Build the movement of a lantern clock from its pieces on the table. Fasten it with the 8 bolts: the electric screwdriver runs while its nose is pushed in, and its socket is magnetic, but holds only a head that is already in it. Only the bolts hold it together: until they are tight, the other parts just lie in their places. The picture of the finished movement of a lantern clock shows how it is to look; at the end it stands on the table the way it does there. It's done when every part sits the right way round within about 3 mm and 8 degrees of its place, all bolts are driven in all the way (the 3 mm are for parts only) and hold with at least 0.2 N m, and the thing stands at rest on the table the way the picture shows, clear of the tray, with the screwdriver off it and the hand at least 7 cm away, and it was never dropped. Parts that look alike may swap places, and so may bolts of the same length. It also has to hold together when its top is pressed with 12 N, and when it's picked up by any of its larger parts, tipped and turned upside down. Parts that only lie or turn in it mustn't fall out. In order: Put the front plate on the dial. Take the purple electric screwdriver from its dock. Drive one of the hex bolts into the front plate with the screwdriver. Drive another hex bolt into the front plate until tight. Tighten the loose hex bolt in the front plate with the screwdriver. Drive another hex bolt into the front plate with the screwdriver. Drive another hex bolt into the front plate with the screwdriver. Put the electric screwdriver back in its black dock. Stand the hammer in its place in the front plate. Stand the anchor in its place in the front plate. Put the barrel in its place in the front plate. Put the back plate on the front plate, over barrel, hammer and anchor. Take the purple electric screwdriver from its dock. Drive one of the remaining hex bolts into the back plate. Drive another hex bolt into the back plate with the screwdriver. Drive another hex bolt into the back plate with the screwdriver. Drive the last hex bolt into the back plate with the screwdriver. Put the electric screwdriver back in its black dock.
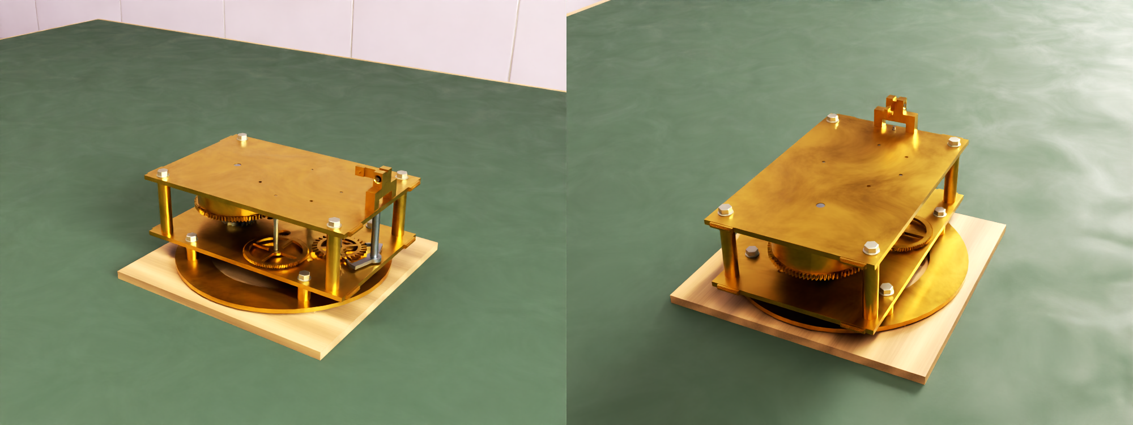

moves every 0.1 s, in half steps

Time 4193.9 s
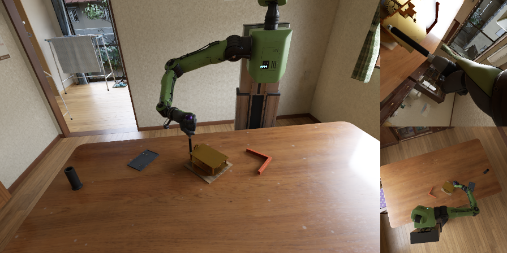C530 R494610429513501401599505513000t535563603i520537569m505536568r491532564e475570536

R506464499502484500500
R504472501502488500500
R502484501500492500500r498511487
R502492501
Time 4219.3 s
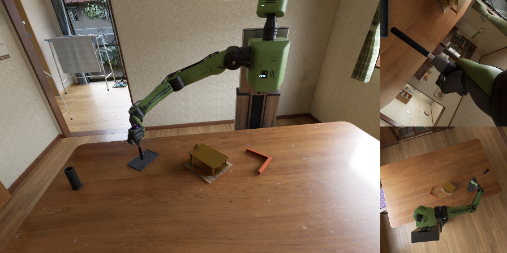C530 R423622434453502412588505453000t535563603i520537569m505535568r491532563e476588530

R502518500502500500500
hold
hold
R502498501
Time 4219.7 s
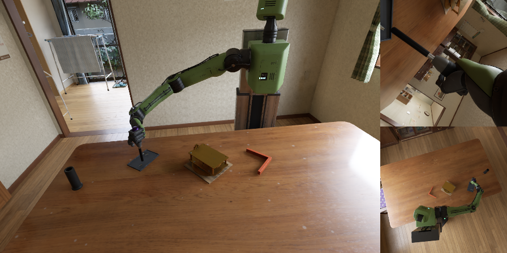C530 R423623434453502412588506454000t535563603i520537569m505535568r491532563e476590530

hold
Rm501512491
hold
hold
Rm500512491
hold
hold
hold
Rm499512491
hold
hold
hold
hold
hold
hold
hold
hold
hold
hold
hold
hold
hold
hold
Rm500512491
Rr498511487
hold
hold
hold
hold
hold
hold
hold
Rr499511488
hold
hold
hold
hold
hold
hold
hold
hold
Rr499511487
hold
hold
hold
hold
hold
hold
hold
Rr500511488
hold
hold
hold
hold
Rr499511487
hold
hold
hold
hold
hold
Rr498511487
hold
hold
hold
hold
hold
hold
hold
hold
hold
hold
hold
Rr499511488
hold
hold
hold
hold
hold
hold
hold
hold
hold
hold
Rr500511487
hold
hold
hold
hold
Rr499511487
hold
hold
hold
hold
hold
Rr498511487
hold
hold
hold
hold
hold
hold
hold
hold
hold
Rr499511487
hold
hold
Ri502510488
hold
hold
hold
hold
hold
hold
hold
hold
hold
hold
Ri501510488
hold
hold
hold
hold
Rr500511487
hold
hold
hold
hold
Rr499511487
hold
hold
hold
hold
Rr498511487
hold
hold
hold
hold
hold
hold
hold
hold
hold
hold
hold
hold
Rr499511488
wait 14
Rr500511487
hold
hold
Ri501510489
Rr499511487
hold
hold
hold
hold
Ri501510488
Rr498511487
hold
hold
